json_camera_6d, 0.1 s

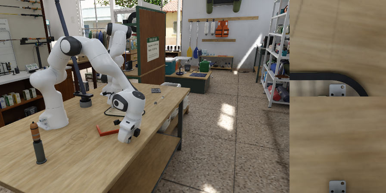R -92 239 1115, -22 88 42, 43 -29 85, 21. L -257 65 1617, -23 90 38, 29 -31 90, 28. Camera 605, -2 -95 -32
{"right": {"position": [-0.092, 0.239, 1.115], "rotation": [-0.876, -0.365, 0.316, 0.430, -0.295, 0.853], "gripper": 0.021}, "left": {"position": [-0.257, 0.065, 1.617], "rotation": [-0.928, -0.320, 0.192, 0.294, -0.309, 0.904], "gripper": 0.028}}

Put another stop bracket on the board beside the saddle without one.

{"right": {"position": [-0.095, 0.214, 1.113], "rotation": [-0.876, -0.364, 0.316, 0.430, -0.294, 0.853], "gripper": 0.018}, "left": {"position": [-0.251, 0.042, 1.610], "rotation": [-0.930, -0.317, 0.184, 0.286, -0.310, 0.907], "gripper": 0.033}}
